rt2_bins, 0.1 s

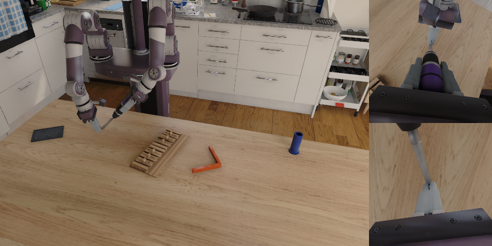R 461 -39 87, -8 24 -97, 94 34 1, 2. L 416 87 197, 24 -67 -71, -94 -34 0, 36. Base. Camera 1396 602 876, -79 -19 -58, -23 97 0

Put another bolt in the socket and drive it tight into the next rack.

0 127 129 128 128 128 128 255 128 128 128 128 128 128 185 128 128 128
